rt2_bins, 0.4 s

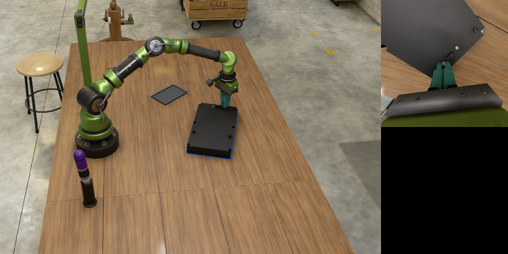R 546 148 822, 0 0 -100, -54 84 0, 6. Camera 143 -1389 1902, 13 78 -61, 99 -14 3

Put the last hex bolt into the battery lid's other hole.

0 127 127 125 128 128 128 255
